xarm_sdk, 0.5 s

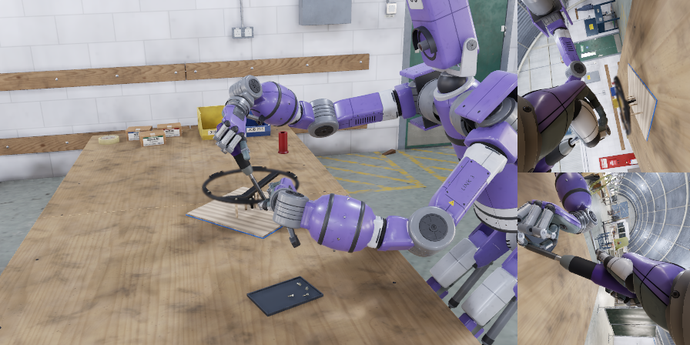R 717 9 284, 65 25 -72, -16 97 19, 0, tips 66 95 79, 21 39 85, 5 31 72, -11 25 54. L 603 14 157, 56 -75 -35, 74 64 -20, 0, tips 18 -40 107, 19 -51 108, 7 -45 63, -10 -43 56. Base. Camera 775 1213 646, -13 -94 -32, -99 15 -4
right.set_servo_cartesian([717.2, 9.2, 284.4, 165.6, 41.7, 179.9])
right.set_gripper_position(0)
right.move_thumb(65.5, 95.3, 79.3)
right.move_index(20.8, 39.0, 84.8)
right.move_middle(4.5, 30.9, 72.0)
right.move_ring(-11.4, 24.9, 53.8)
left.set_servo_cartesian([602.8, 14.4, 157.3, -150.3, 66.2, 158.7])
left.set_gripper_position(0)
left.move_thumb(18.2, -39.5, 106.9)
left.move_index(19.1, -51.4, 108.0)
left.move_middle(6.9, -44.8, 62.8)
left.move_ring(-10.2, -43.2, 55.8)
base.move(0.0, 0.0, 0.0)

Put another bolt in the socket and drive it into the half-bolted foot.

right.set_servo_cartesian([716.3, 9.5, 285.3, 165.6, 41.6, 179.8])
right.move_thumb(64.0, 95.7, 79.8)
right.move_index(21.0, 38.0, 78.0)
right.move_middle(4.9, 33.4, 64.2)
right.move_ring(-11.0, 28.8, 50.6)
left.set_servo_cartesian([604.9, 15.8, 157.2, -168.5, 65.8, 156.8])
left.move_thumb(18.8, -50.6, 100.7)
left.move_index(22.4, -38.6, 98.2)
left.move_middle(6.8, -44.9, 63.3)
left.move_ring(-10.2, -43.2, 56.1)
